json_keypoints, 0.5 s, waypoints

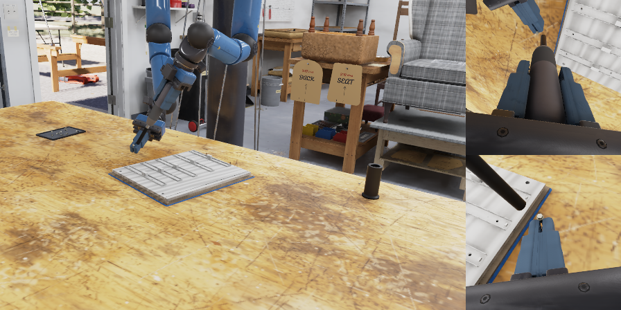R 494 82 810, 86 21 -46, 33 -92 20, 2. L 477 181 969, 20 -46 -87, 21 88 -42, 31. Base. Camera 1426 1058 1244, -79 -52 -32, -56 83 5
{"right": {"points": [391.1, 57.7, 865.6, 490.8, 92.5, 807.6, 497.9, 72.4, 811.9]}, "left": {"points": [453.0, 236.1, 1073.1, 482.4, 204.1, 958.4, 471.5, 158.6, 979.8]}, "base": [0.0, 0.0, 0.000]}

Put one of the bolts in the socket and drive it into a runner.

{"right": {"points": [392.7, 58.9, 867.0, 492.5, 93.0, 809.0, 499.1, 74.5, 813.0]}, "left": {"points": [453.3, 235.9, 1072.7, 479.6, 190.1, 964.5, 475.4, 172.4, 972.9]}, "base": [0.3, -0.2, 0.000]}
